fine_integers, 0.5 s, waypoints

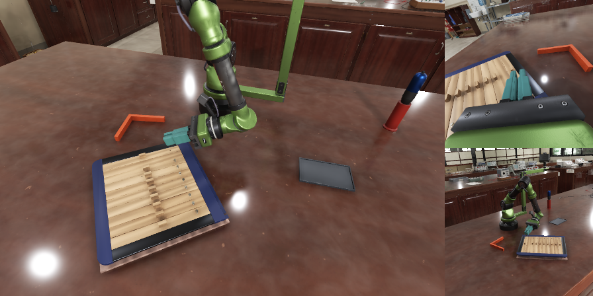R 316 -58 74, 31 -90 -29, -95 -32 0, 6. Camera 785 231 508, -72 -20 -66, -29 96 2
31616,-5825,7401,16998,-12113,12500,608

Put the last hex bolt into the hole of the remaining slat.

31556,-5839,5616,17032,-12092,12477,8
